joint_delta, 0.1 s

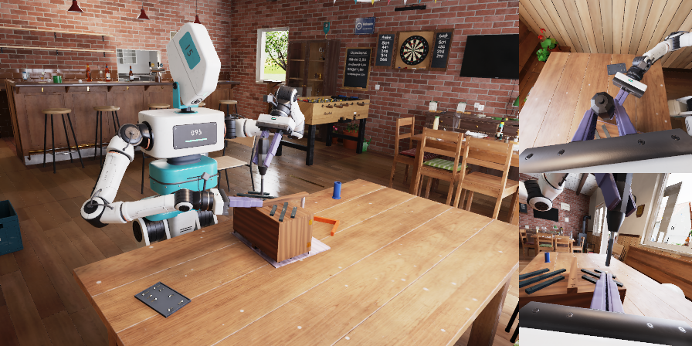R joints 32 37 -45 111 -94 25 -36, 507 32 986, 42 90 -11, 90 -43 0, 2. L joints 94 30 -60 88 -79 88 166, 513 32 1138, 15 -55 -82, -97 -26 0, 34. Torso joints 340. Base. Camera 1385 -744 1457, -72 63 -30, 65 76 4

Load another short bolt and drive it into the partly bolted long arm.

R500500500500500500500498 L500502501502501500500490 B500500500
